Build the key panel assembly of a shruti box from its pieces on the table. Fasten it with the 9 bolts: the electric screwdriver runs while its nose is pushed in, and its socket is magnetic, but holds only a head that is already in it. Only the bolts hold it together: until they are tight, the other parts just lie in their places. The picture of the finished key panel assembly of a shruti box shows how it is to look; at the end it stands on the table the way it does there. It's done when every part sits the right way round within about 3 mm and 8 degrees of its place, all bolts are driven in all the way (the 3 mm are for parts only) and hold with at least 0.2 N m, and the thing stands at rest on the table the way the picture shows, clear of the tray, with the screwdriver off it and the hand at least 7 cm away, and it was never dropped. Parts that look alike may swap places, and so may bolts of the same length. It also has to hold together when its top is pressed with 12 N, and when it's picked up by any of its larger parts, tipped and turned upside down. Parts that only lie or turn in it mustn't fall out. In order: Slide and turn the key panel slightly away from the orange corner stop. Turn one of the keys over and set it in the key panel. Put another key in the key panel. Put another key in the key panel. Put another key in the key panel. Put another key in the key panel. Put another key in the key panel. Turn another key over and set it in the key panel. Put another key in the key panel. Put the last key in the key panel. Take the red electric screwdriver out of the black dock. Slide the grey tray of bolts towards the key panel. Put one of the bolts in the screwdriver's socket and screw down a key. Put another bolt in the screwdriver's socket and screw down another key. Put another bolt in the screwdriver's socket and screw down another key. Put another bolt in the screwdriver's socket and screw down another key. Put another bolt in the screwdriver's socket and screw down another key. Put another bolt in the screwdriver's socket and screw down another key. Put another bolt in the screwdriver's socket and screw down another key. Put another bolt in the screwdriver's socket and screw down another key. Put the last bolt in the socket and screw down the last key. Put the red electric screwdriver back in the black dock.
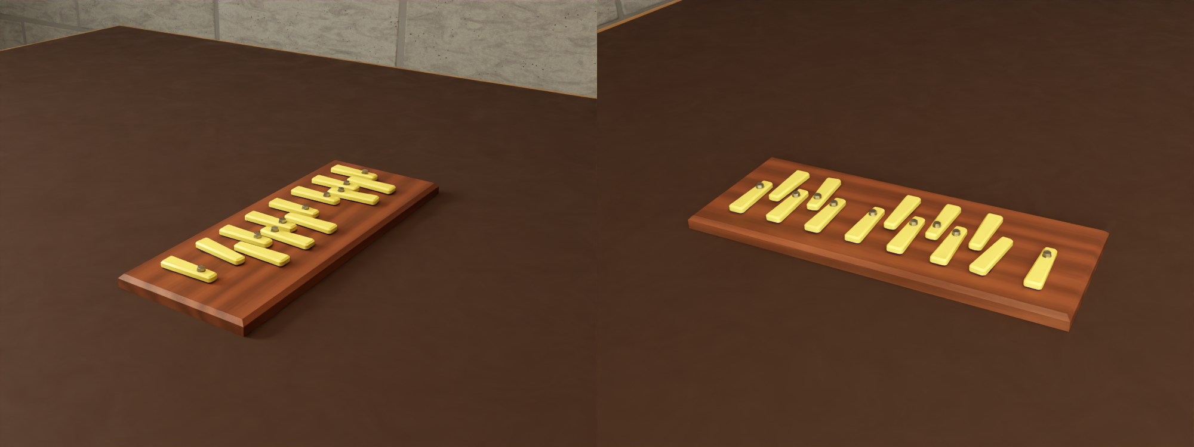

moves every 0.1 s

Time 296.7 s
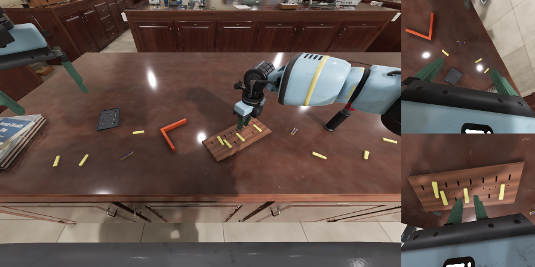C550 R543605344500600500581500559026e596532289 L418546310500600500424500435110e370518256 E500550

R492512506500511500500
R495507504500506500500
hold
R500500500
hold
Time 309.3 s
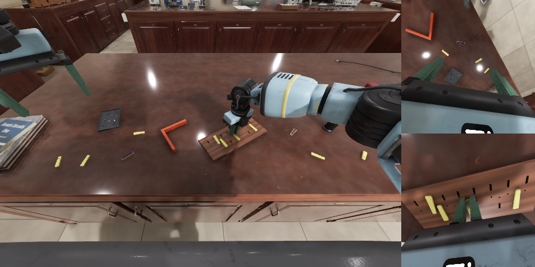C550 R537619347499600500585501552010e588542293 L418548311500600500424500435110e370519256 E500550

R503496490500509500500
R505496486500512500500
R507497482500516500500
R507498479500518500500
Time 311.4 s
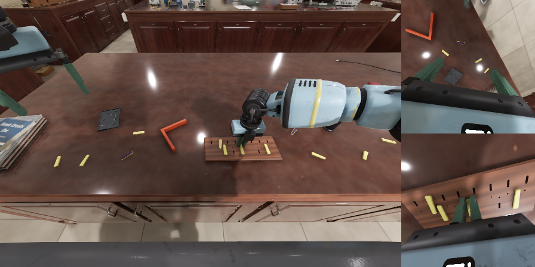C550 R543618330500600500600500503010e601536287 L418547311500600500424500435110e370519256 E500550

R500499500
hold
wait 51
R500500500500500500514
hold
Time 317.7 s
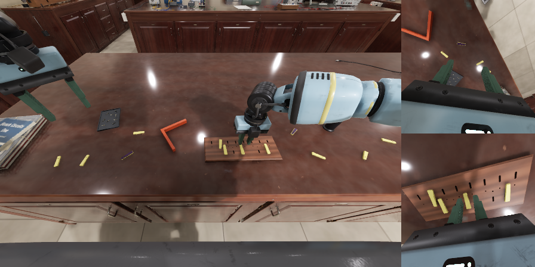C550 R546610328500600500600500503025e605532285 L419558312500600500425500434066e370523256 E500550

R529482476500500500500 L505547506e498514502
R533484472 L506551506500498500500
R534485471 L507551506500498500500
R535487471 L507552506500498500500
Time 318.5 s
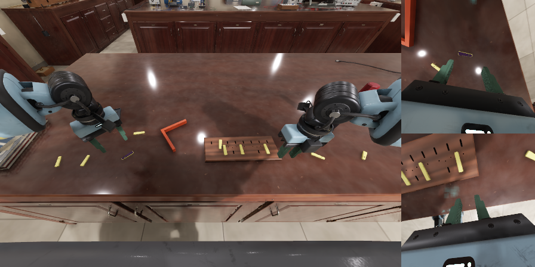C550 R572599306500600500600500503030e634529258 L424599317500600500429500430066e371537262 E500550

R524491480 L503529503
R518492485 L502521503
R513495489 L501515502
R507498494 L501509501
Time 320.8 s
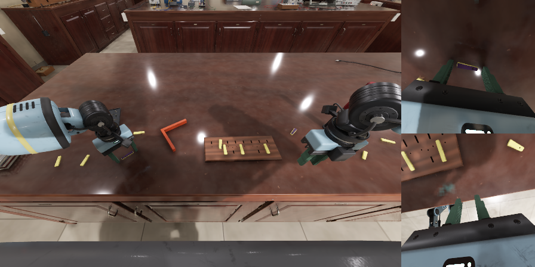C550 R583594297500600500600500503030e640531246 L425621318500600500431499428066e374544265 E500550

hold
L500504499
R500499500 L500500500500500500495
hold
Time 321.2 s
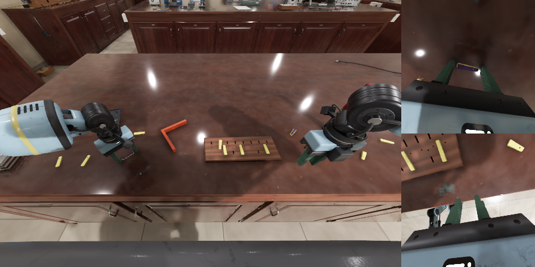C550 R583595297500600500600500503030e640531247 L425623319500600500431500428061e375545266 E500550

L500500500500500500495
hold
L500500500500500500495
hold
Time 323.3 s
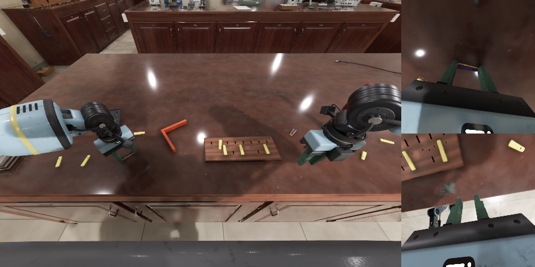C550 R582595298499600500600501505026e640531247 L425622319500600500431500428049e374545266 E500550

R490498502500492507500 L502483500500498499500
R485498503501488510500 L508478499500493495500
R480497504502484513500 L515477498499488490500
R476496505503481516500 L521479498498483486500
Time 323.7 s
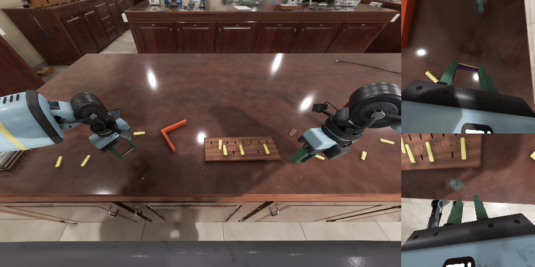C550 R575594299482598500595517525026e640532246 L430612318510600500441506420049e373543264 E500550

R473495507505479518500 L526483498497479483500
R472495507507479519500 L528485497495478482500
R472495506508479519500 L528485497494478482500
R472494506510479519500 L528486497492478481500
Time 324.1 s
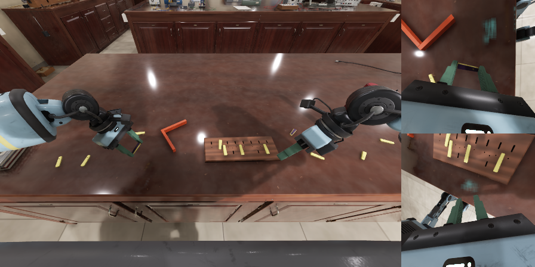C550 R563592302456590500575537555026e640535247 L442606317535593500473510404049e371544261 E500550

R471493507511480520500 L528486496491479481500e496502495
R472493507513481519500e499505503 L528485496489479482500
R473493507514482519500 L528484497488480482500
R473493506515483519500 L527484498487481481500
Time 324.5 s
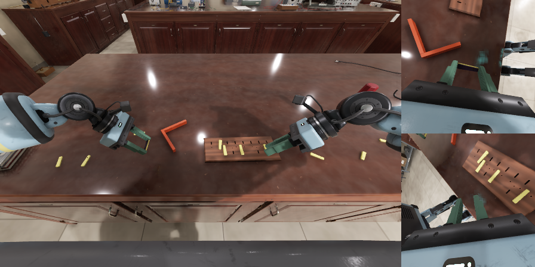C550 R551589305432574500544541580026e640538248 L454599316560580500505497400049e370544260 E500550

R473494506516484519500 L527486497485482481500
R472492507518485520500 L527484497484484481500
R473492507519486520500 L527484497483485482500
R474492506520488519500 L526484497482486482500
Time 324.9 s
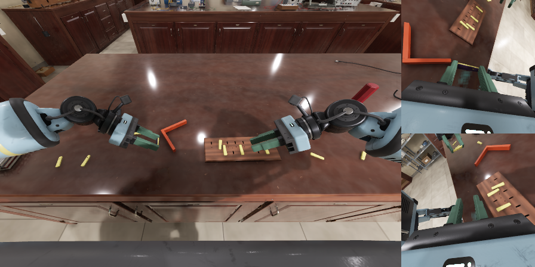C550 R540586308416554499518529594026e638544252 L464593315577564500523473407049e370548259 E500550

R474491506521489519500 L526484496481487481500
R474491507521491519500 L526484496481488481500
R473492507521492519500 L526484496480489482500
R473492506522494519500 L525483496479491482500
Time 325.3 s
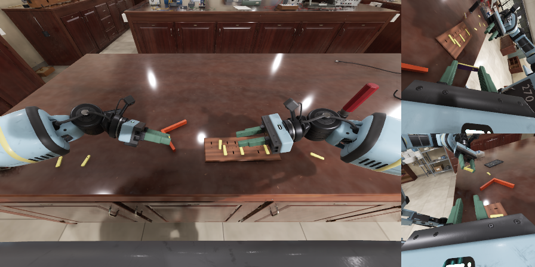C550 R527582311403525499498496600026e634555256 L477585313593537500526437427049e371554260 E500550

R473492506521496518500e486530510 L525483497478493481500
R472492506520497517500 L525483497478494481500
R471494505517498514500 L525484498479495483500
R471496502511499509500 L526485498481497485500
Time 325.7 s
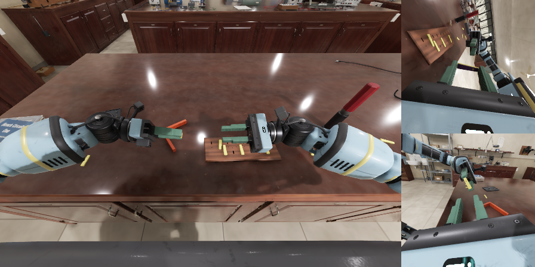C550 R515578313400503499498470595026e627568260 L488578312599512501510412454049e375562261 E500550

R473497501506500505500 L527488498484498487500
R476499501 L526492499490499491500e515512511
R480500500501500501500 L524495499495500495500
R486500500 L519498499
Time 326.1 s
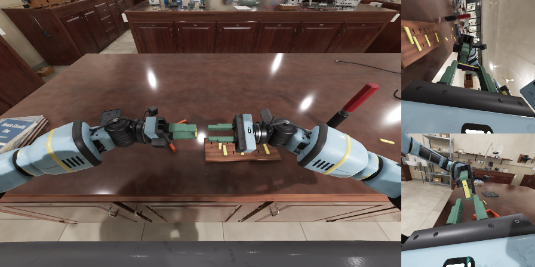C550 R506578313400500499499466594026e621573265 L498575312600500501500406466049e381567266 E500550

R491500500 L513501499
R495500500
L501500500
hold
L500500500
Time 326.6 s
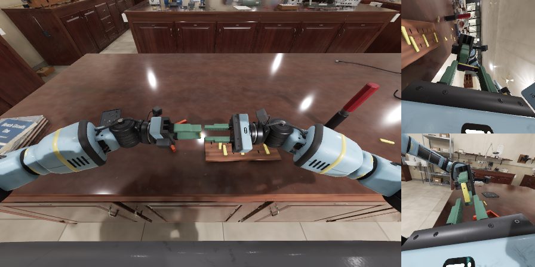C550 R504578313400500499499466594026e619573266 L501575312600500501500406466049e383568268 E500550

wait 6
R499500500
R496500499
R493499499500501500500
R492499499
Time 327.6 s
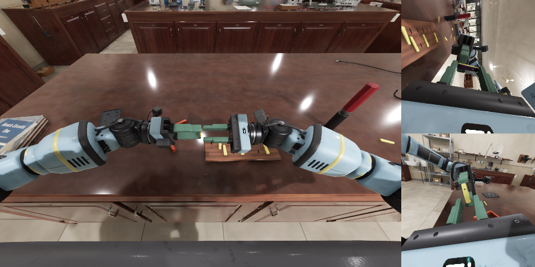C550 R502578313400500499499466594026e618574266 L501575312600500501500406466049e383568268 E500550

R493500499
R495500499
R496500499
hold
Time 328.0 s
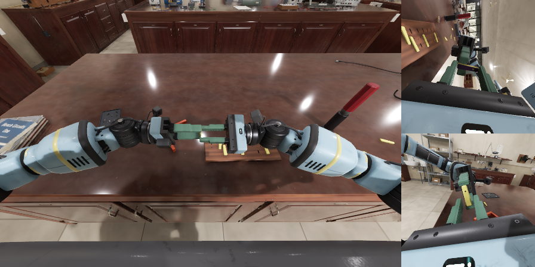C550 R500578312400500500500466594026e617574267 L501575312600500501500406466049e383568268 E500550

hold
R500500500500500500495
hold
R500500500500500500495
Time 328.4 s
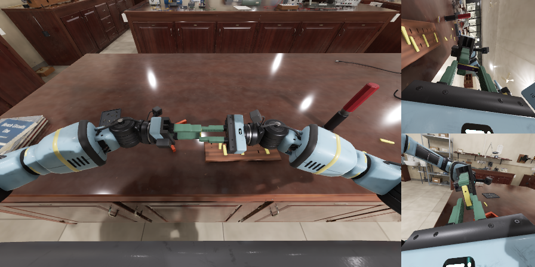C550 R499578312400500500500466594021e617574268 L501575312600500501500406466049e383568268 E500550

R500500500500500500495
R500500500500500500495
R500500500500500500495
R500500500500500500496
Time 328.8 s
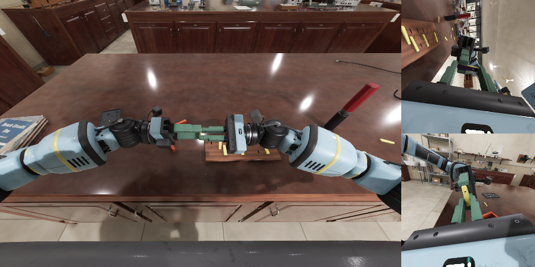C550 R499578312400500500500466594013e617574268 L501575311600500501500406466049e383568268 E500550

R500500500500500500496
hold
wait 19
L500500500500500500514
hold
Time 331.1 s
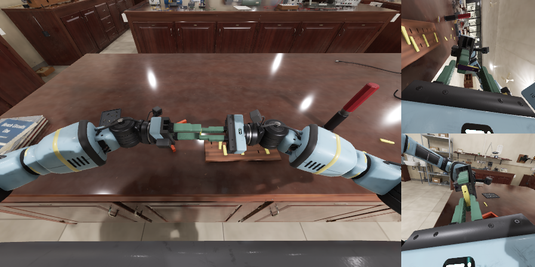C550 R499578312400500500500466594012e617574268 L501575312600500501500406466057e383568268 E500550

hold
hold
R501500500 L499500500
R506499500 L493500500
R512497500e509492496 L486500500
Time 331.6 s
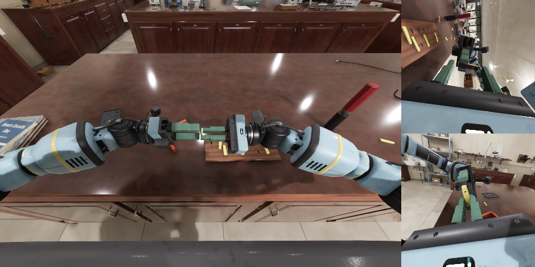C550 R501578312400500500500466594012e618574267 L499575312600500501500406466063e382568267 E500550

R513486500 L477501500500500501500
R509473501 L469502500499500503495
R504461500 L460506500497500507500
R502455500499500499500 L455510500495500511495
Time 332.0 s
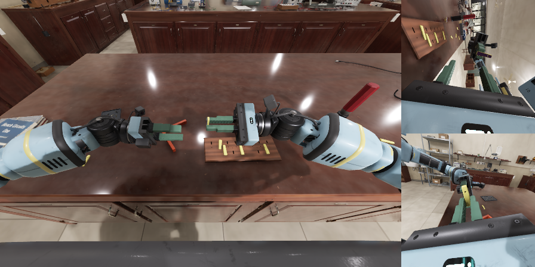C550 R504567312400500500500466594012e622566267 L487576311600505501505405468058e375564260 E500550

R503454501493500494500 L451513500493499515495
R506458502487501489500 L450515499492499517495
R509471503482502485500 L450516499492498518495
R510486504479503483500 L450517500493498518495
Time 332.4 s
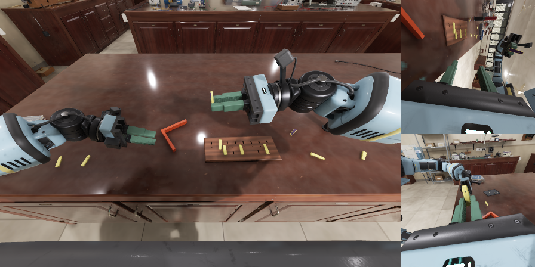C550 R507550313402517500498487599012e625545270 L463583311595532501532407480045e366552251 E500550

R511497504478505481500e499447500 L450517500493498519495e489479483
R511502505478507481500 L450517499492497519495
R512504505478509481500 L449516499493496519495
R512506504479510480500 L448517499493496519495
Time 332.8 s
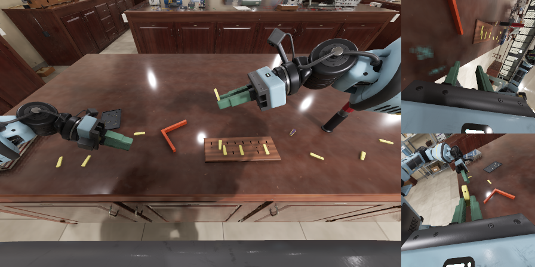C550 R512551315410544500510519598012e624526270 L440591311582557501557418492035e361546244 E500550

R512504504480511480500 L448516500493495518495
R512504504481513481500e485460498 L449516500494495518495
R512504505482514481500 L449516500494495519500
R513503504483515481500e485476501 L448515499494494519500
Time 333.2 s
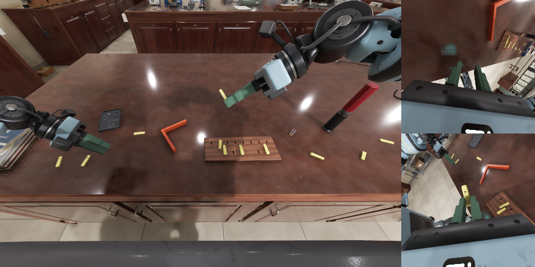C550 R518553317427568500536539585012e618509268 L418598310564577500577436505030e359543238 E500550

R513503504484516481500e488488504 L447514499495494519500e497493493
R513503504485518481500e488493507 L446514500496494519500
R513502505486519481500e487494508 L447513500496493519500
R513503504487520481500e486496509 L447514499496493519500
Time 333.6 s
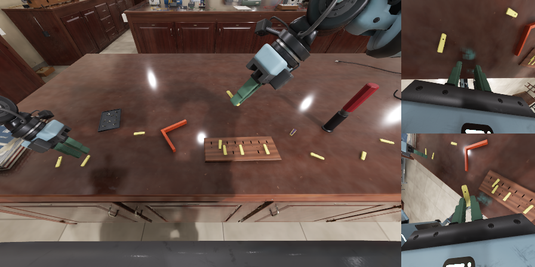C550 R524554319449586500567540562012e613505271 L394604310540592500590461518030e358541235 E500550

R514503504489520481500e485495509 L448515500497493518500
R514502504491521481500e484494509 L449513500498493518500
R513504504492522481500 L453512500499493517500
R513507504494522481500e481494509 L458511500499494515500
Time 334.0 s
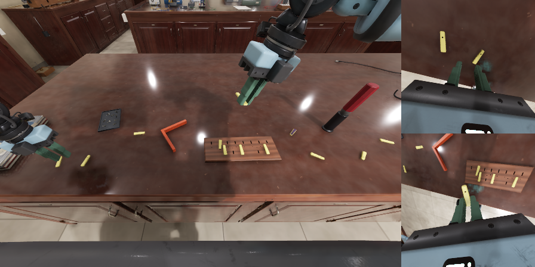C550 R529555321475597500592524532012e606502274 L373609309516599500595485529030e358541234 E500550

R514514504496522481500 L464509500499495513500
R514525504497522482500 L471507500500496511500
R511536503498516486500 L478505501500497508500
R506546501499510492500 L484504500500498506500
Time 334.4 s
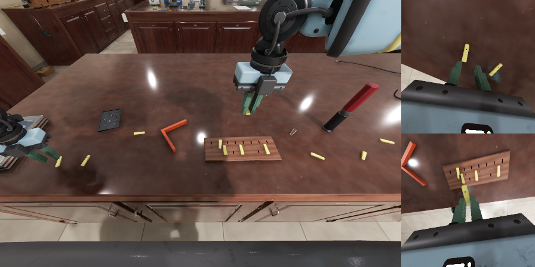C550 R535568322498600500600502505012e599501278 L361612309502600500594498534030e358541234 E500550

R503551500 L491502500
R501551500500501499500 L497501500500499501500
R500548499
R500546500
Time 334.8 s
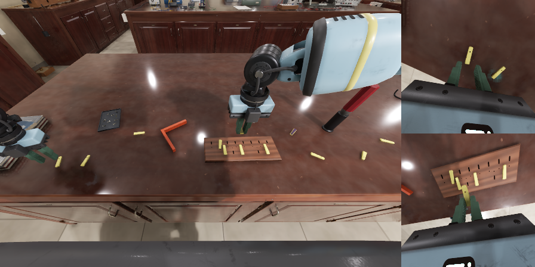C550 R535589322500600499600500502012e597509283 L359612309500600500593500535030e358541234 E500550

R500542500e496517509
R500539501
R500534501
R500532499
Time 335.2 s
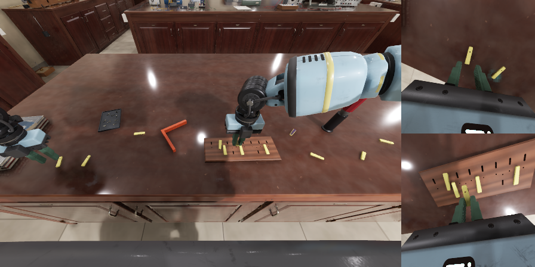C550 R535606322500600499600500502012e596518287 L360613309500600500594500535030e358541234 E500550

R500527500
R500523500
R500519500
R500517500
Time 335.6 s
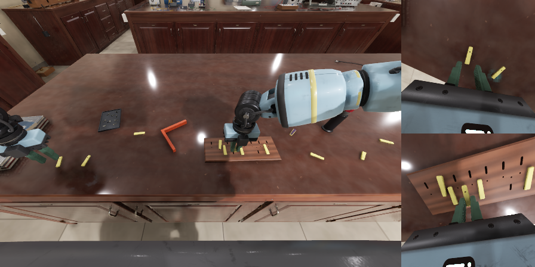C550 R535616322500600500600500502012e594524289 L360613309500600500594500535030e358541234 E500550

R500513500e496504502
R500509500 Le500500500
hold
hold
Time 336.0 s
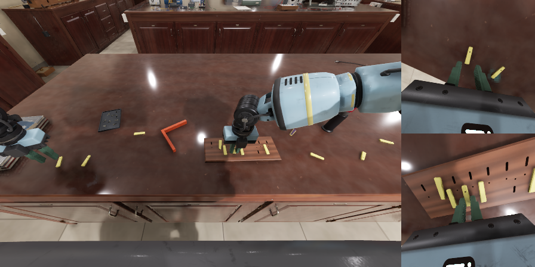C550 R535619323500600500600500502012e593524290 L360613309500600500594500535030e358541234 E500550

hold
R500500500
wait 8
R499501500
hold
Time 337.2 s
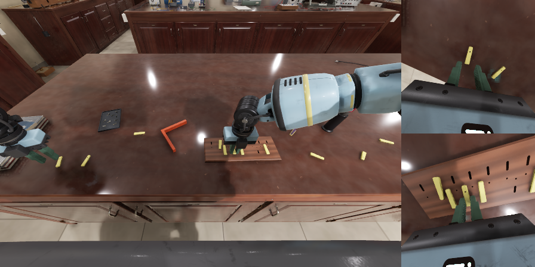C550 R535619322500600500600500502012e592524290 L360613309500600500594500535030e358541234 E500550

R499502499
R500503499
R500504500
R500503501
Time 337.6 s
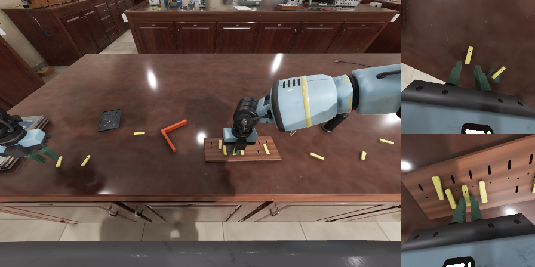C550 R535620322500600500600500502012e592525290 L360613309500600500594500535030e358541234 E500550

R500500500
hold
hold
hold
hold
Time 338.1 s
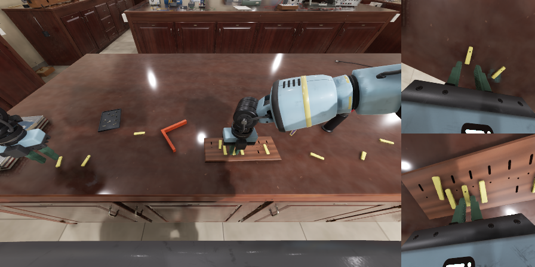C550 R535620322500600500600500502012e592525290 L360613309500600500594500535030e358541234 E500550

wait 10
R500500501500500500515
R500500501500500500507
R500500500
hold
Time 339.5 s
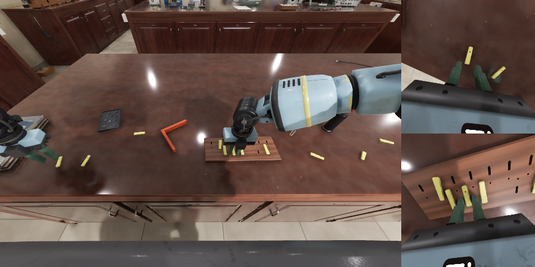C550 R535620322500600500600500502019e592525290 L360613309500600500594500535030e358541234 E500550

R500496500
R500489500 L501499500
R504483498500500500511
R511479494
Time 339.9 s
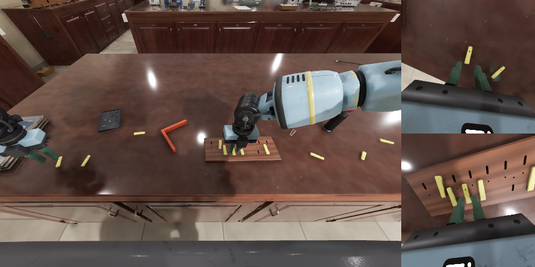C550 R535616322500600500600500502020e594523289 L360612309500600500594500535030e358541234 E500550

R521479489
R531481484e537495480
R538483481500500500500
R541484479
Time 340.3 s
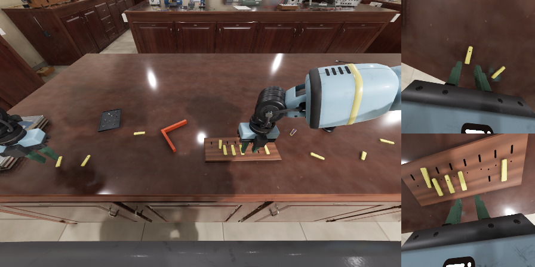C550 R548607316500600500600500502030e608519281 L360612309500600500594500535030e358541234 E500550

R541485478e544505467
R542486478
R542487478e541512461
R540486479
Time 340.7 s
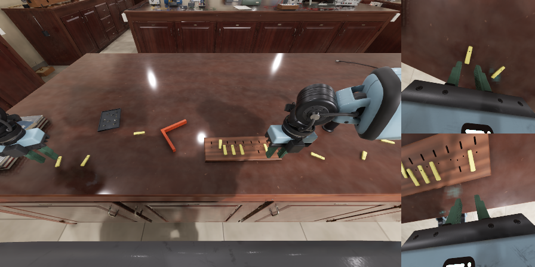C550 R566600306499600500600500502030e627521265 L360612309500600500594500535030e358541234 E500550

R537488480
R532490483
R526492487
R519494490e513513479
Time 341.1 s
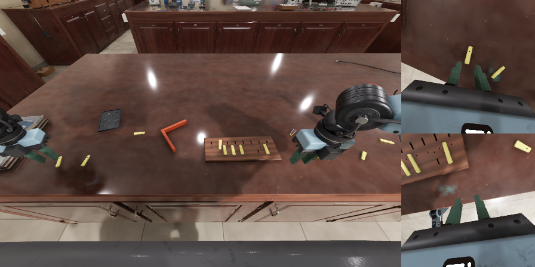C550 R579596299499600500600501502030e638525250 L360612309500600500594500535030e358541234 E500550

R512497494
R505499497
hold
hold
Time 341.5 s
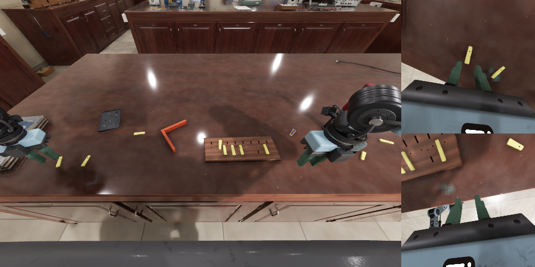C550 R583595297500600500600500502030e640529246 L360612309500600500594500535030e358541234 E500550

R500500501
hold
hold
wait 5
L500501500
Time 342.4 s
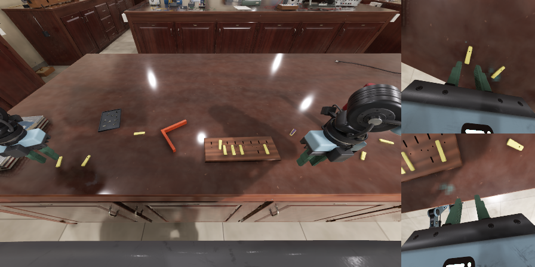C550 R583595297500600500600500502030e640528246 L360612309500600500594500535030e358541234 E500550

L500506500
L499512500
L499515500
L499515501
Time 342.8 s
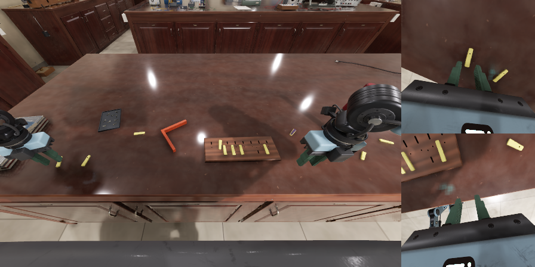C550 R583595297500600500600500502030e640528246 L360617309500600500594500535030e358542235 E500550

L499514501
L499512500
L500509500
L500507500
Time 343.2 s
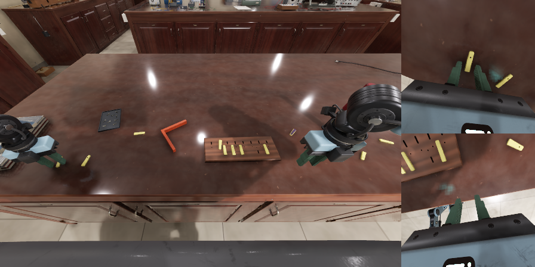C550 R583595297500600500600500502030e640528247 L359622309500600500594500535030e358543236 E500550

hold
hold
L500500500500500500495
hold
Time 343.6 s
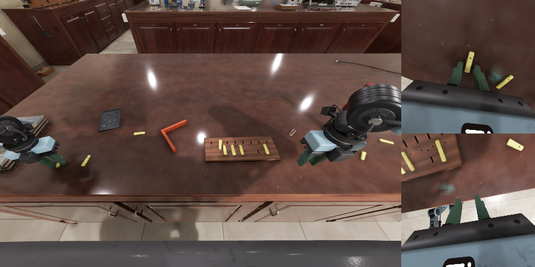C550 R583595297500600500600500502030e640528247 L359623309500600500594500535025e358543237 E500550

L500500500500500500495
hold
L500500500500500500495
hold
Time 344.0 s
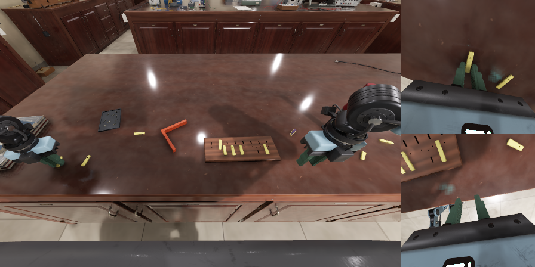C550 R583595297500600500600500502030e640528246 L359623309500600500594500535015e358543237 E500550

L500500500500500500495
hold
L500500500500500500496
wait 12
L500498500
L500492500
